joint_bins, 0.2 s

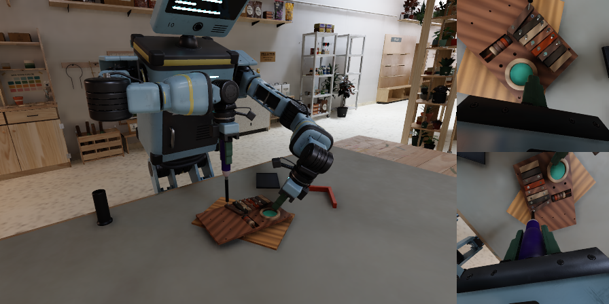R joints 107 21 -92 116 -94 89 15, 371 -35 198, 0 0 -100, 98 -18 0, 34. L joints 82 14 -76 56 94 -91 -111, 490 75 44, -46 -27 -85, -50 86 0, 0. Torso joints 457. Base. Camera 1022 -445 472, -80 51 -31, 55 83 -3

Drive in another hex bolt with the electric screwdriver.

128 128 128 128 128 128 128 47 128 128 128 128 128 128 128 0 128 128 128 128
